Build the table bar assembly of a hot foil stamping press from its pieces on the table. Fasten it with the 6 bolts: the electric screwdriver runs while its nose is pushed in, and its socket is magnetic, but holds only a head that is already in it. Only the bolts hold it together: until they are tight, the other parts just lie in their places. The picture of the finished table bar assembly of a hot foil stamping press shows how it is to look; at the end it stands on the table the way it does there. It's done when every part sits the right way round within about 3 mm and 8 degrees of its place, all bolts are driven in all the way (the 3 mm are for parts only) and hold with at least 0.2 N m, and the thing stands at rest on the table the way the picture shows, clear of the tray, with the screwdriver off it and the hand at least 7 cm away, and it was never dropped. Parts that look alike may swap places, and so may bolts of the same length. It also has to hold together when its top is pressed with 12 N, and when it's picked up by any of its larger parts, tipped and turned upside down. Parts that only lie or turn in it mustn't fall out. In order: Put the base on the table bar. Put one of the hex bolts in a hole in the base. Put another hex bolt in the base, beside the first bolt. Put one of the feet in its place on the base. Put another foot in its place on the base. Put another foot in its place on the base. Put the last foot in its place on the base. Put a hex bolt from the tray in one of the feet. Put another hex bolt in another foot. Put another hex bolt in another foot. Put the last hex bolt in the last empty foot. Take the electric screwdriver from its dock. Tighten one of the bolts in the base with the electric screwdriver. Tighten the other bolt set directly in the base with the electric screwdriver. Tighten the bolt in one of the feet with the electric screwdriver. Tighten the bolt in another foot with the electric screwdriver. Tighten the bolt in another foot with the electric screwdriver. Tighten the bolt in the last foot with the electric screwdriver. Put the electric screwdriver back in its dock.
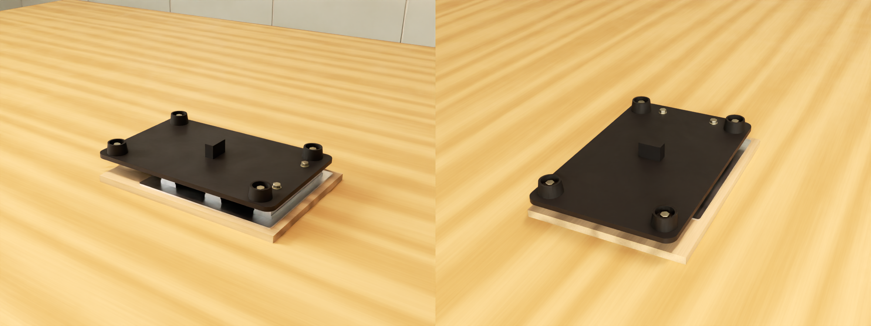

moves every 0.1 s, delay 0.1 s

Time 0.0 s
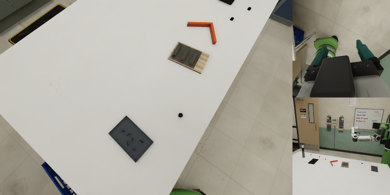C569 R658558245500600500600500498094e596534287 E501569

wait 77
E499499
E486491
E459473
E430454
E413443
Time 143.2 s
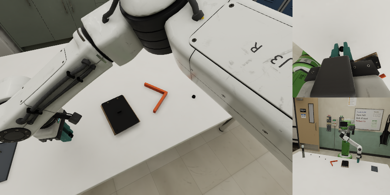C552 R433615296499600500485500599017e510518304 E475552

R524497547500502500500
R524498547501502500500
R524500546e521502509
R522501543500501500500
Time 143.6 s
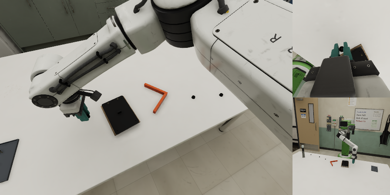C552 R443615316500600500488500599017e521519310 E475552

R519504536500501500500
R514508528
R509509517
hold
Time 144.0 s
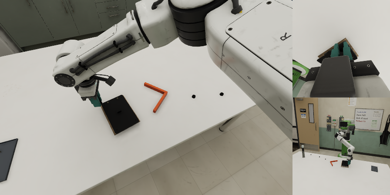C552 R451616332500600500489500599017e527521313 E475552

hold
R500500500
R500500500e498497499
hold
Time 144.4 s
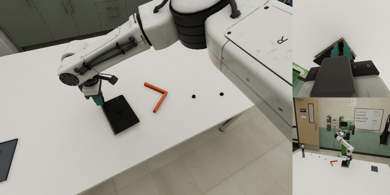C552 R452617334500600500489500599017e528522313 E475552

hold
hold
hold
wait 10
R501502499
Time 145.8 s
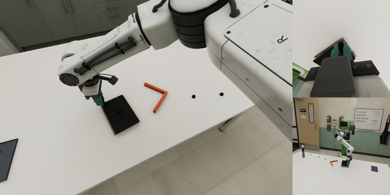C552 R452617334500600500489500599017e527521313 E475552

R503507497
R503510497
R502510498
R500507499
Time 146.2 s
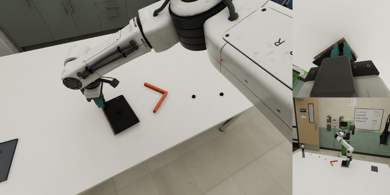C552 R453620333500600500489500599017e528522313 E475552

R500504500
R500502500
hold
hold
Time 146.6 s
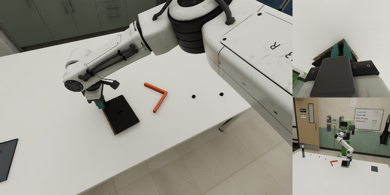C552 R453622333500600500489500599017e527524313 E475552

hold
hold
hold
hold
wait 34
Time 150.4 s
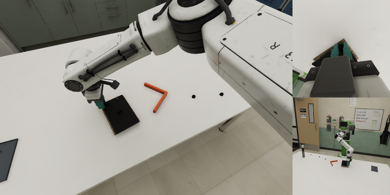C552 R453622333500600500489500599017e527524313 E475552

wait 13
R500500500500500500515
R500500500500500500509
hold
hold
hold
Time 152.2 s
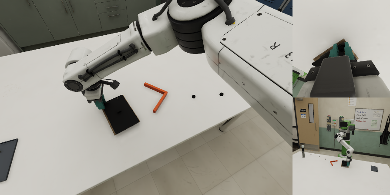C552 R453622333500600500489500599028e527524313 E475552

R502493500
R505483500
R518477503500498500500e519479504
R535480505500495500504
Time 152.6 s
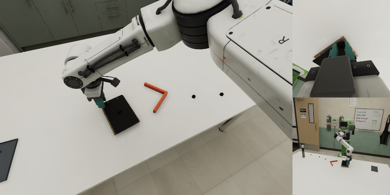C552 R455617333500600500489500599026e529522313 E475552

R548485507500494500500e544477508
R552489507500493500500
R552493506499492500500e545483504
R551496505499491500500
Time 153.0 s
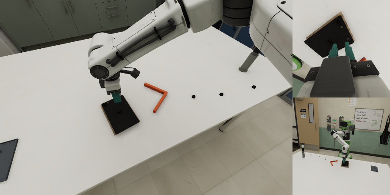C552 R475612336500600501479499598030e546512316 E475552

R551496504500491500500
R553497504500490500500e544488496
R554497506500490500500e548496495
R553498506499490499500e551503494
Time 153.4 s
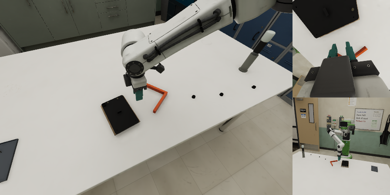C552 R497610338499600501465499594030e565507316 E475552

R553499506499490500500
R552500506500490500500
R553501508500490500500e538493486
R553501508500490499500
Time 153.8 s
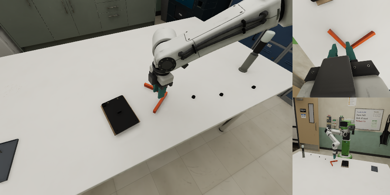C552 R519610341499600500452500588030e586507312 E475552

R553501507500491499500
R553500505500492500500e544508481
R552501505500493500500
R550503505500494500500
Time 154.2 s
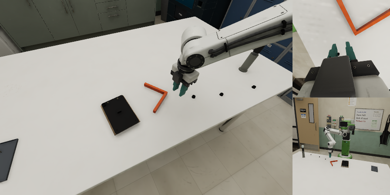C552 R542610343500600500441500581030e602507305 E475552

R542505505500495500500
R533508504500496500500
R519507502
R508504501
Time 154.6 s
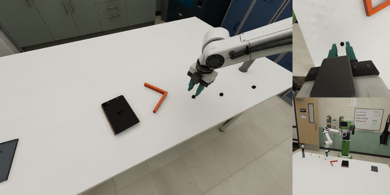C552 R559613345500600500435500576030e614509298 E475552

hold
hold
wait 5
R500501500500500500503
R501509502
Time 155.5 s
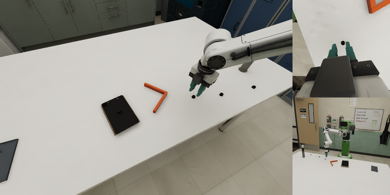C552 R560614345500600500435500576030e615510297 E475552

R502519504e497511505
R503525505
R502525505500500500495
R501521503
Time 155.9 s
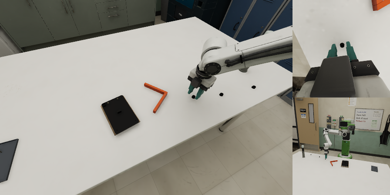C552 R561622347500600500435500576033e614514299 E475552

R500514502
R500507500501500500505
hold
hold
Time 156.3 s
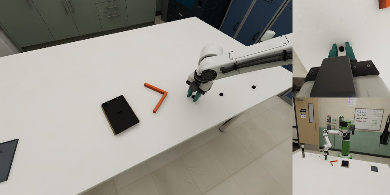C552 R561628348500600500435500576028e614520300 E475552

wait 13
R500499500500500500492
hold
hold
R500500500
hold
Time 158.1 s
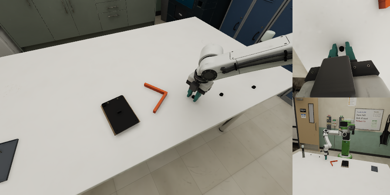C552 R561627348500600500435500576027e614520300 E475552

R500500500500500500492
hold
R500500500500500500493
hold
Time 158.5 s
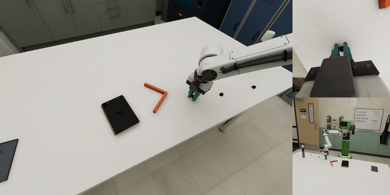C552 R561627348500600500435500576017e614520300 E475552

R500500500500500500493
R500499500
R498493498
R495484496
R483480490e494484502
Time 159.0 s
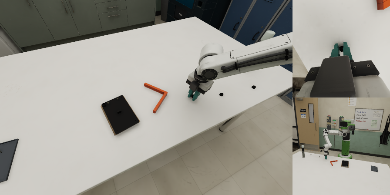C552 R560625347500600500435500576017e614519300 E475552

R469482483
R459486478
R456490477e479494512
R455493476
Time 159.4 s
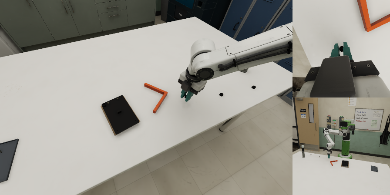C552 R547619340500600501435500576017e610514302 E475552

R455494475
R456495474500499500500e474501514
R455496474
R454497475
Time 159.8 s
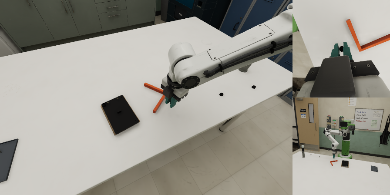C552 R527616329500600501435500576017e600513308 E475552

R455497477e466505514
R454497477
R454498476
R454499476e459506510
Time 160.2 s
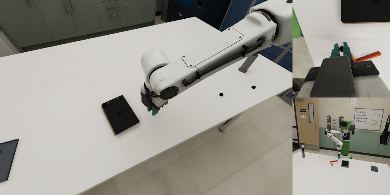C552 R508615319500600501435500576017e585515314 E475552

R455498476499499500500
R455498476
R456499477e457507505
R458501478
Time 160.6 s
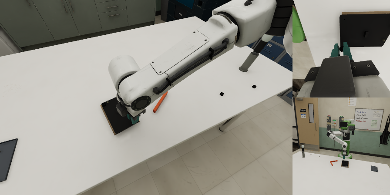C552 R488614309500600500434500575017e568518318 E475552

R460502480
R466504483
R474505487e473506498
R485504492
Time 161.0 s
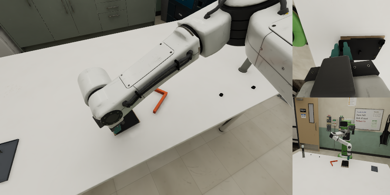C552 R473616301500600500434500575017e551523318 E475552

hold
hold
R500500500
hold
hold
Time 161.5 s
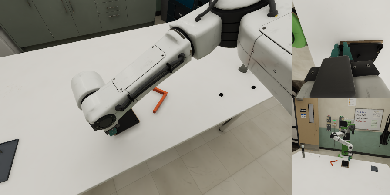C552 R470617300500600500434500575017e547524318 E475552

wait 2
R501500500
R504505502
R507509504
R506510504
R504509502501500500500
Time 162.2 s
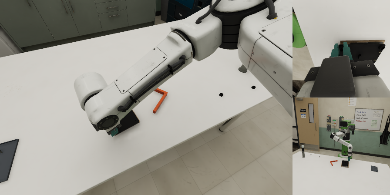C552 R471619301500600500434500575017e548525318 E475552

R501506501
R500503500
hold
hold
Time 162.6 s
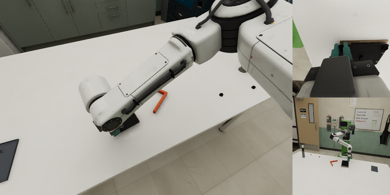C552 R472622301500600500434500575017e548527318 E475552

hold
hold
hold
hold
hold
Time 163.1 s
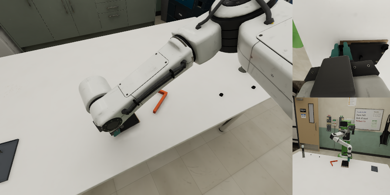C552 R472622301500600501434500575017e548527318 E475552

hold
hold
hold
hold
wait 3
